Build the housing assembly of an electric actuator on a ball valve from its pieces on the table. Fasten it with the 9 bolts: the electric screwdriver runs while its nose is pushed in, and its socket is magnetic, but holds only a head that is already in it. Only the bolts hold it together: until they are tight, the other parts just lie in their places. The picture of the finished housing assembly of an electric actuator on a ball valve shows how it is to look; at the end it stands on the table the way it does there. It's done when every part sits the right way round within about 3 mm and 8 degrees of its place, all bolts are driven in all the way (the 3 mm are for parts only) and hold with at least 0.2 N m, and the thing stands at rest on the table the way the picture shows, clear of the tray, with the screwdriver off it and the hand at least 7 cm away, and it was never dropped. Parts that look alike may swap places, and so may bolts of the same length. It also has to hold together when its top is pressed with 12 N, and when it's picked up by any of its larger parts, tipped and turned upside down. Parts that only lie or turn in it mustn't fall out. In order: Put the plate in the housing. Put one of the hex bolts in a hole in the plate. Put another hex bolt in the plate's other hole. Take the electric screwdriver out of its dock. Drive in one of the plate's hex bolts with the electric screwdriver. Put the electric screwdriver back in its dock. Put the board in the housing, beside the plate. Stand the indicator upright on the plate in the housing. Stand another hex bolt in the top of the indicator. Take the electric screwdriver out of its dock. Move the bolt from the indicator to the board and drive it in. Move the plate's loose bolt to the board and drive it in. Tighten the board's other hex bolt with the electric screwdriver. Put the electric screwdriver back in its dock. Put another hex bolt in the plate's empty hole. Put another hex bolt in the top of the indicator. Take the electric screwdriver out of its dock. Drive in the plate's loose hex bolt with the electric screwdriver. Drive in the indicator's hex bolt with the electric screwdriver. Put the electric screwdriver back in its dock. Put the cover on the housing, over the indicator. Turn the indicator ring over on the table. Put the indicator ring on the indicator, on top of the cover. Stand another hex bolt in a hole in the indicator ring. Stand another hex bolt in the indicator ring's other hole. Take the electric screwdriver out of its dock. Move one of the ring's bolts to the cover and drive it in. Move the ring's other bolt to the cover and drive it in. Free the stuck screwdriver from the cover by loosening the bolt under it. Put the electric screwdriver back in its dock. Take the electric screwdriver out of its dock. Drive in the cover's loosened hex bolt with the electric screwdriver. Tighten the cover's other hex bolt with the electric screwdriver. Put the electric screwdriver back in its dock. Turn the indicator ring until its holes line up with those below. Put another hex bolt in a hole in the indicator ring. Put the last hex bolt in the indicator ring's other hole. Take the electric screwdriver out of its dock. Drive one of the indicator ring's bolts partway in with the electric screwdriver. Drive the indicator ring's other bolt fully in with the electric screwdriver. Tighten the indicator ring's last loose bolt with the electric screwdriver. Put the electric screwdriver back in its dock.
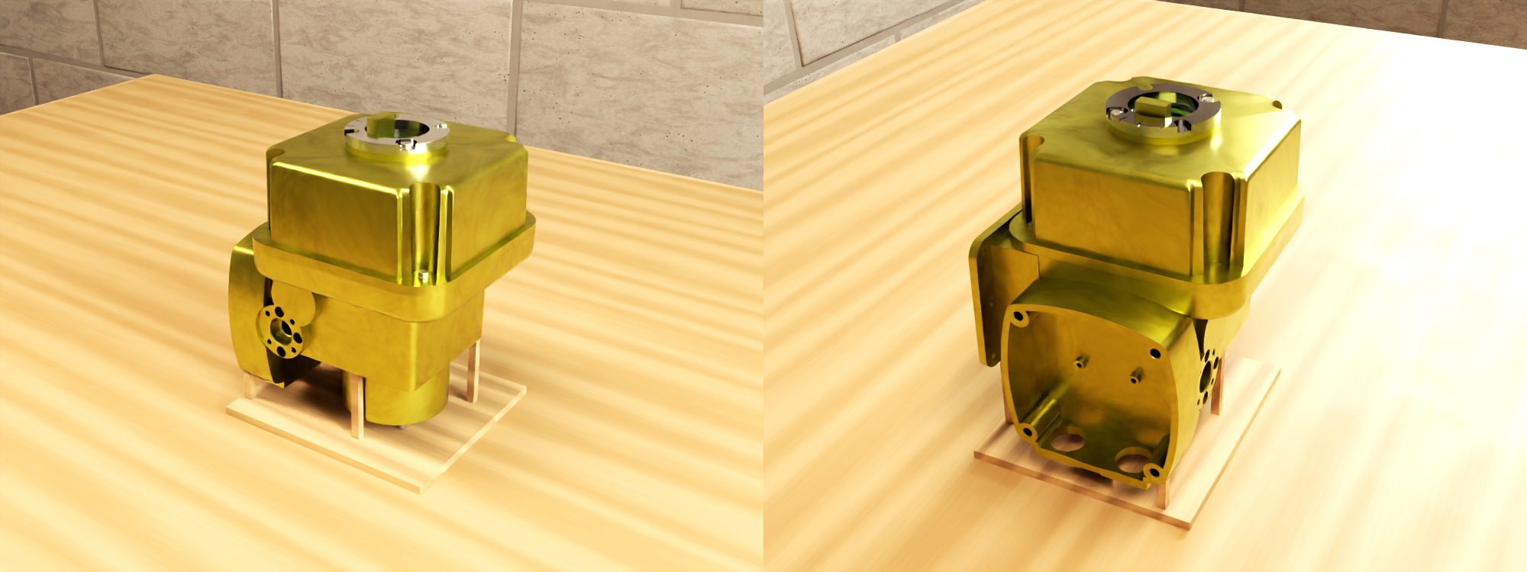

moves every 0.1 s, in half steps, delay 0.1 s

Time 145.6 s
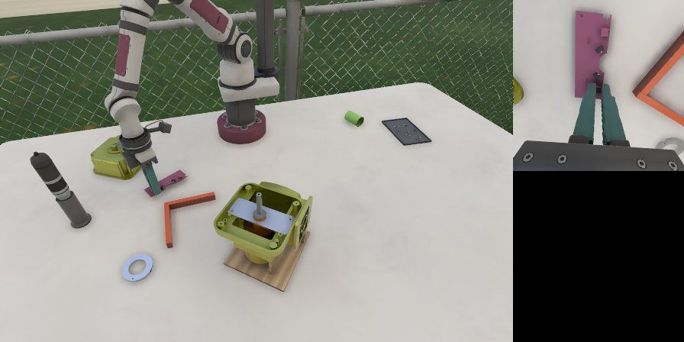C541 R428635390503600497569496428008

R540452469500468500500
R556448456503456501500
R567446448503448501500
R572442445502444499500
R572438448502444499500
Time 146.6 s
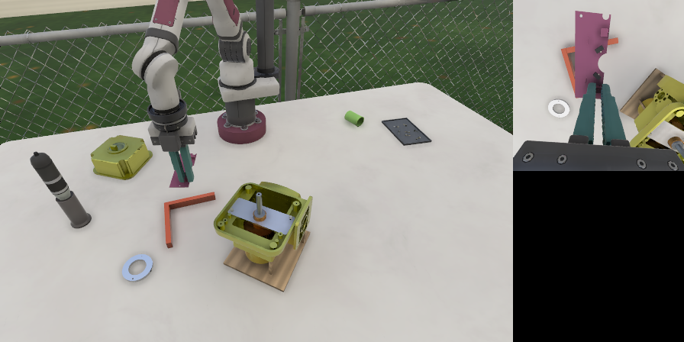C541 R462604366500600502600500507008

R572438445501448497500
R574442444499448498500
R577448445499448498500
R580456443500446500500
R581464440499444498500
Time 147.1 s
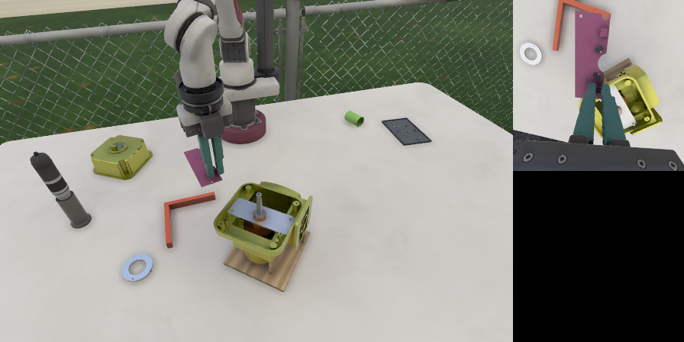C541 R481589352499600502585499552008

R584478436499444498500
R585496434498444496500
R578514442496450497500
R565528451496458497500
R544538465496472497500
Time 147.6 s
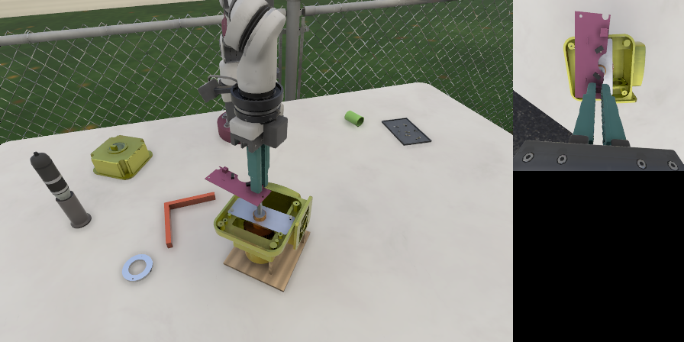C541 R501589338499600501553499585008

R524546478498484496500
R512548489
R504544495
R501532497
R499522498
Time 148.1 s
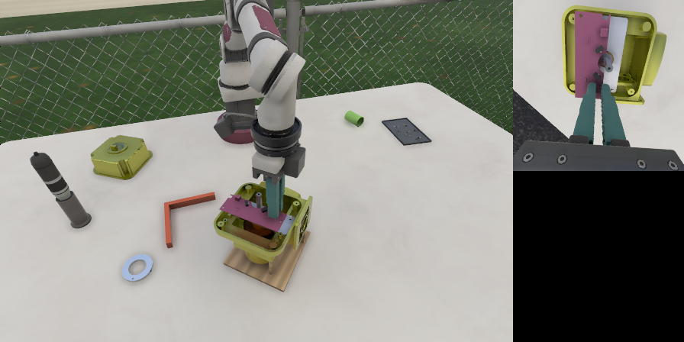C541 R505600335501600501547499588008

hold
R500504500
hold
hold
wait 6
R500504500
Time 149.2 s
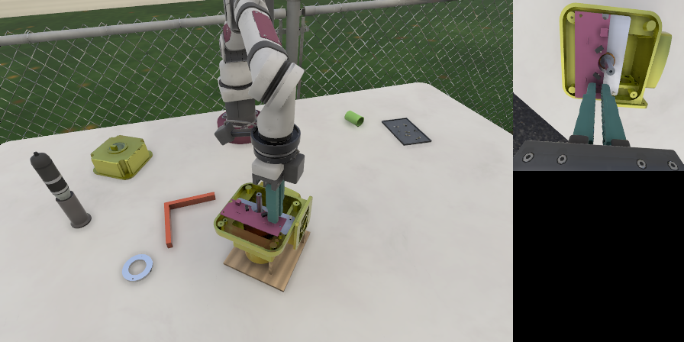C541 R505601335501600501547499588008

R500506500
R502508499
R501508497
R501510497
R500512500
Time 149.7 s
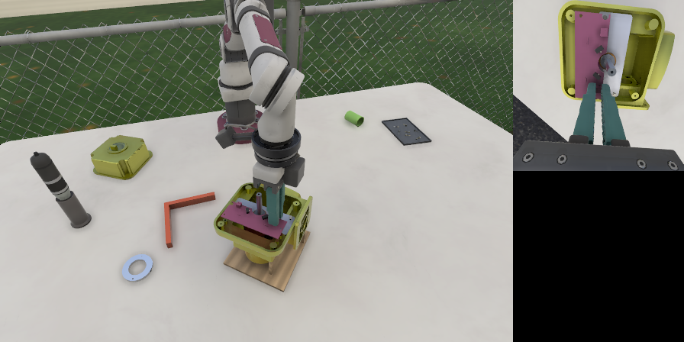C541 R505603334501600501547499588008

R500512500497500499500
R499510498
R499508498500500500500
R500508500
R500506500
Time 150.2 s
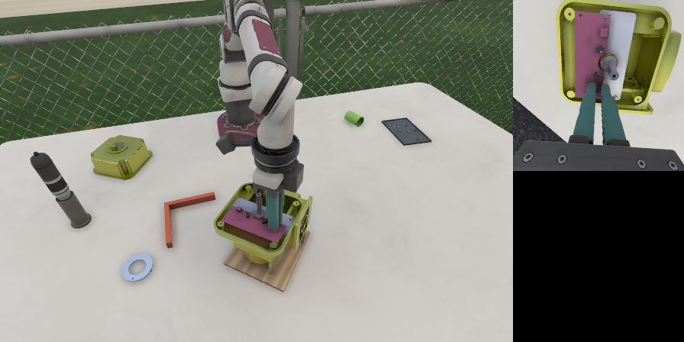C541 R505606334501600500547500588008

R500504500
R498504501
hold
hold
hold
hold
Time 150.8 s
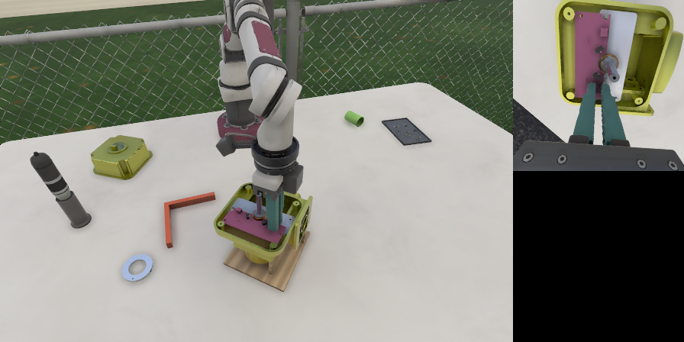C541 R505607334501600500547500588008

hold
hold
hold
hold
hold
hold
R500504500500500500506
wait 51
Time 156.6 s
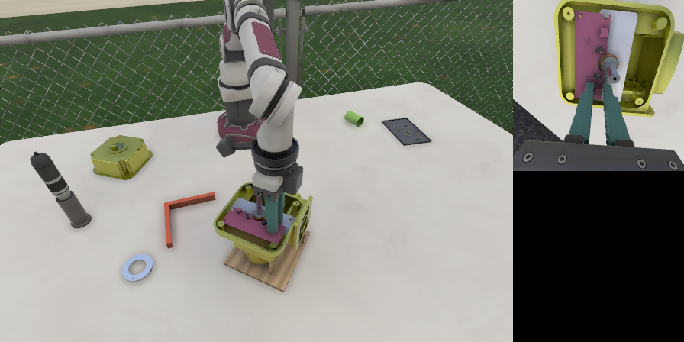C541 R505607334501600500547500588014

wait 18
R500498500
R501494502
R500488500
R500482500
R504478503
R513472507501502502500
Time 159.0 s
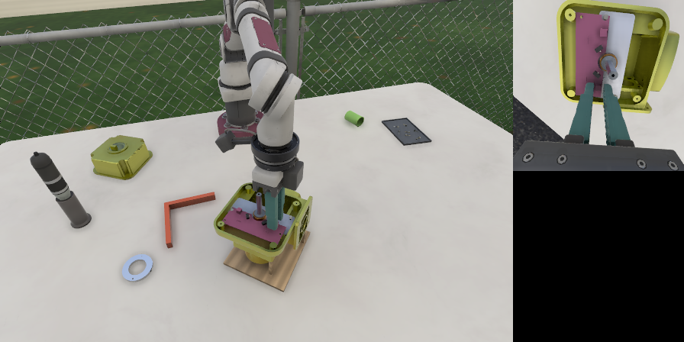C541 R505604335501600500547500588014

R527472517502504504531
R542474532501506506500
R557484551501508506500
R567492569502512508500
R568500579500514509500
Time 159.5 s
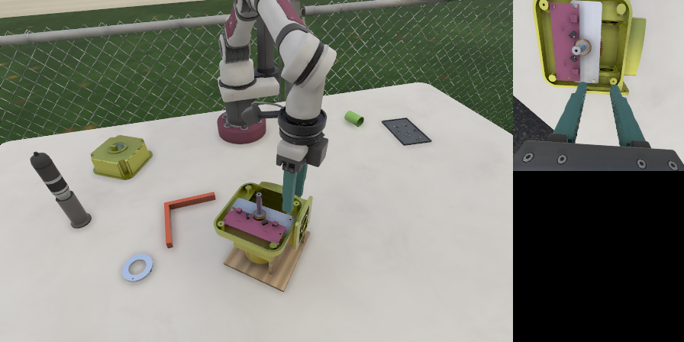C541 R517598345496600500553502585045

R564506584499512510500
R560508586499512510500
R558506587499512510500
R557506589496512509500
R557508589495510507500
